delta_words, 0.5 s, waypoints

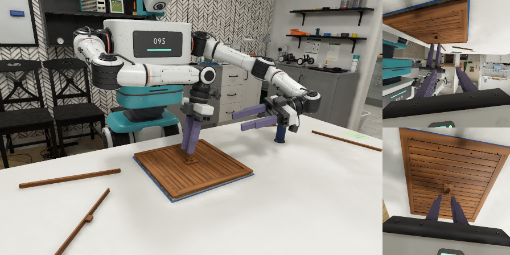R 1 387 830, -18 98 -11, 53 0 -85, 30. L 169 273 806, -95 22 -22, 27 20 -94, 61. Base. Camera 457, 1 35 94, 100 -3 0

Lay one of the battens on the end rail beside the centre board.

R left 20 up 21 near 19 tipnear 1 cw 11 tipright 2 L right 0 B500500500
